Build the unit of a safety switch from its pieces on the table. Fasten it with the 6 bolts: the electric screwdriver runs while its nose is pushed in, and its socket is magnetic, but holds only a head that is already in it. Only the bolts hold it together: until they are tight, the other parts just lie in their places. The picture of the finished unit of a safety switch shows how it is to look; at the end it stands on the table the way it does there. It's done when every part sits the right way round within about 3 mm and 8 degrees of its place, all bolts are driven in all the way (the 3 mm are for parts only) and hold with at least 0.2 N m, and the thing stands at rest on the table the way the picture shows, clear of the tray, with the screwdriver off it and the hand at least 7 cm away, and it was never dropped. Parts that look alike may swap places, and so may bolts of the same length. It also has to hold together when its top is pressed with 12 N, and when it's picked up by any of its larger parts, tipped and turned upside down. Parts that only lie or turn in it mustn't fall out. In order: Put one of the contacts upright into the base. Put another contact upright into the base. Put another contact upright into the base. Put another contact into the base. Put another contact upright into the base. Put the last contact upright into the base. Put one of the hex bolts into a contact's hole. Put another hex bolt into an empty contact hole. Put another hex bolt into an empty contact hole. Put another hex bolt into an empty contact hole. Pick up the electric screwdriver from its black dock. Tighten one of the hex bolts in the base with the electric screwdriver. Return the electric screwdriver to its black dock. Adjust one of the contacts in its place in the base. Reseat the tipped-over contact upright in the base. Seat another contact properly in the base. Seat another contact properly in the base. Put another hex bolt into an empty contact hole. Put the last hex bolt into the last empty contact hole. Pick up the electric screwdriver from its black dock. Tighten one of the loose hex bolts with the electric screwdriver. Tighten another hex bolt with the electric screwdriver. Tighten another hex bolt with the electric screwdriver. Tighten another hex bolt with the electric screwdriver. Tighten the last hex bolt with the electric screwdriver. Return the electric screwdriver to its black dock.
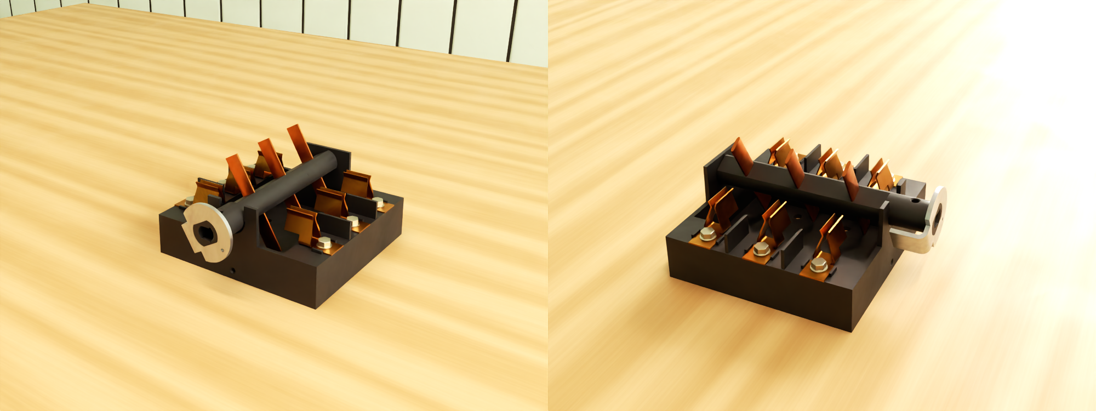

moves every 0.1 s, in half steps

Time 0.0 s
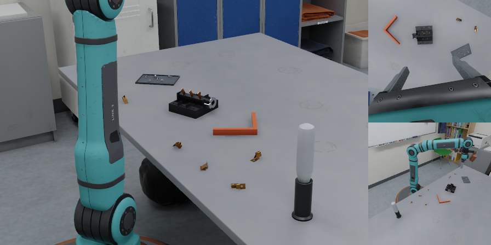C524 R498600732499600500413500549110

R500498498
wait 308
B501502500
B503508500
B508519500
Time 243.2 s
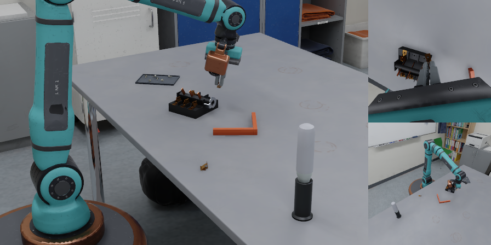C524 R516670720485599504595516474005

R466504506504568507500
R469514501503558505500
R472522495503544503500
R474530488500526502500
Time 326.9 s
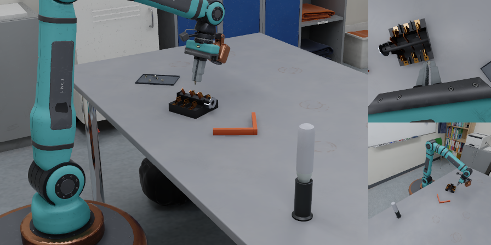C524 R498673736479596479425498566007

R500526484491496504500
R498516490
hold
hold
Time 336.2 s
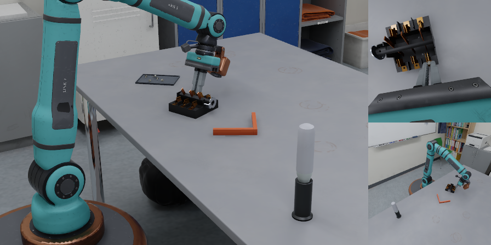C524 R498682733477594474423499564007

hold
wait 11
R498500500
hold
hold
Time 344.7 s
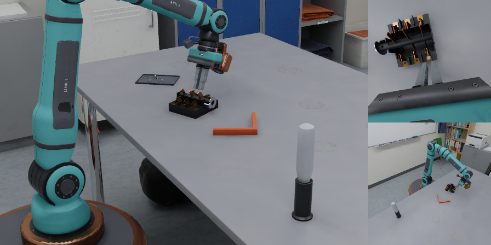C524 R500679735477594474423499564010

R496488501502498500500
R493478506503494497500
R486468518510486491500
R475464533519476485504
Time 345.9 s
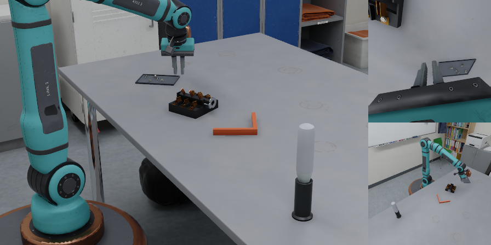C524 R483673761500595531400499503014

R450506580560442502500
R451510584560444508504
R452516584561444514500
R453516579558446519500
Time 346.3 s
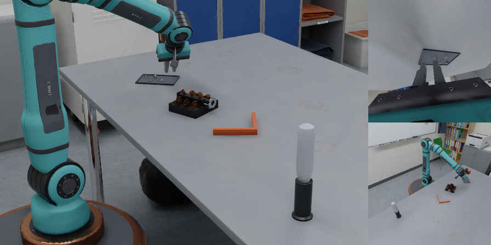C524 R474675775481579558405499470018

R458520572554448520497
R462518563546456520500
R471514548533466517500
R481508531522478513500
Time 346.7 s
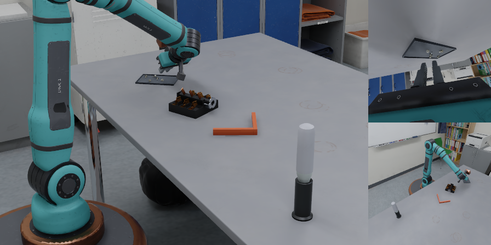C524 R468678785458561568415500447015

R489504515
hold
R496498501502498501504
R498498500
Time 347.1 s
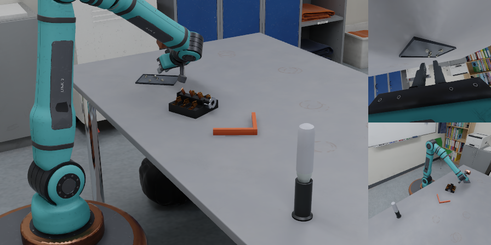C524 R467679787454557568417500445019

R498498500500500500497
hold
hold
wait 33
R498500499
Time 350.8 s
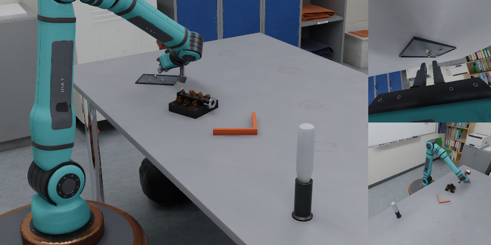C524 R467679787455557568417500445016

R498506499
R496516499
R496528501500500498500
R498534500
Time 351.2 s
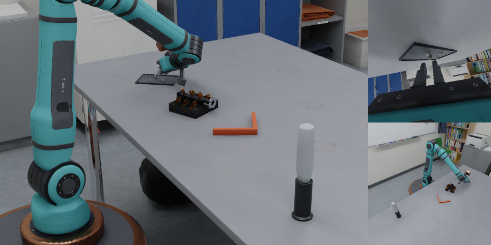C524 R467682787455558568417500445016

R498534500
R498526499
hold
R498506499
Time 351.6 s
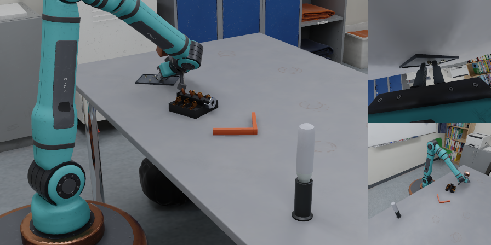C524 R467687787455558568417500445016

hold
hold
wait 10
R500498498500500500494
hold
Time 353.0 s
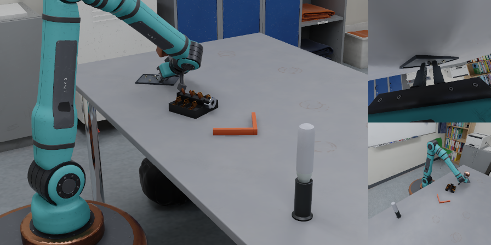C524 R467687787455558568417500445014

hold
R498496500500500498497
hold
hold
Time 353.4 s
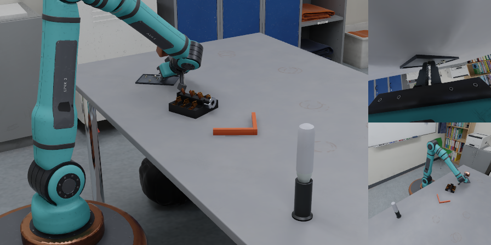C524 R467687787455558568417500445007

hold
R498498499500500500497
hold
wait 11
R500494498
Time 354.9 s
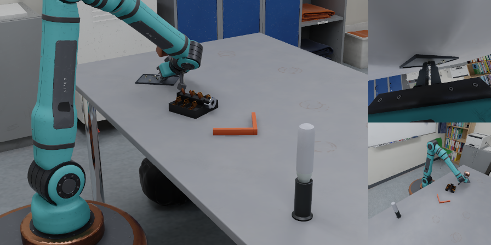C524 R467687787455558568417500445007

R501486498
R506476490497504497500
R511464479490510494500
R522456462481522488500
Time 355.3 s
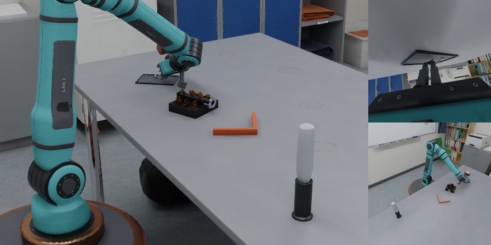C524 R468684785457560568416500446007

R532450447471534484500
R544454434460542481500
R549460424454548482500
R554466419449552484500
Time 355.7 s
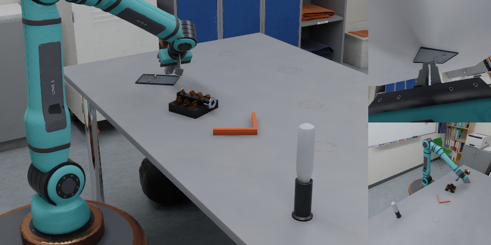C524 R474677777474574562407500462007

R554472417447554486500
R556476416446554489500
R556480416445554493500
R558482416444554499500
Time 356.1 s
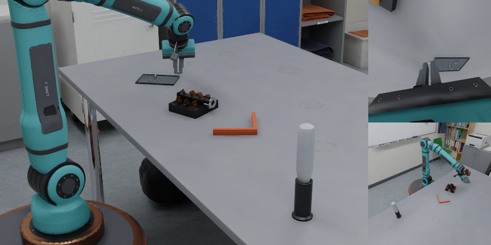C524 R483673763496591541400499493007

R558486416443554504500
R560490415444554507500
R560490415443554512500
R557494414447554517500
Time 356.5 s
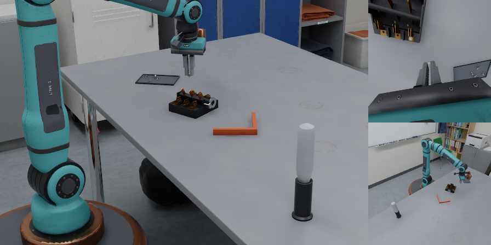C524 R493671749501599510403499524007

R556498416447554521500
R549506422452550524500
R543516432458544523500
R530524445470534520500
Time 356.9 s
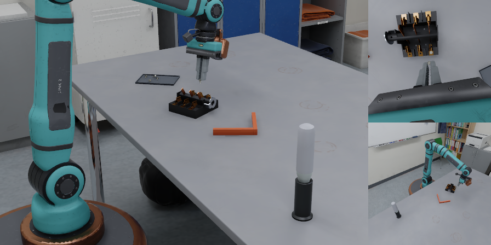C524 R502671736488598483415499553007

R518528456479524513500
R505526472
R500522484
R496512493
